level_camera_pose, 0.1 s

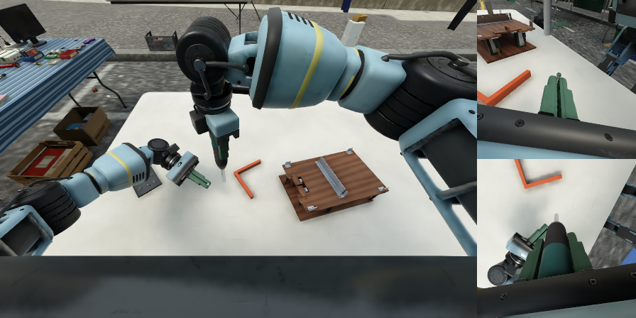R -45 304 273, 1 100 0, 49 0 -87, 33. L -108 503 291, 84 23 -49, -53 16 -83, 2. Base. Camera 604, 0 78 62, 100 0 0
R489576318501600500549500413033 L473626323584523451447516417002 B500500500

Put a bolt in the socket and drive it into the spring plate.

R486578319500600501550501414001 L480625320585516451450503414003
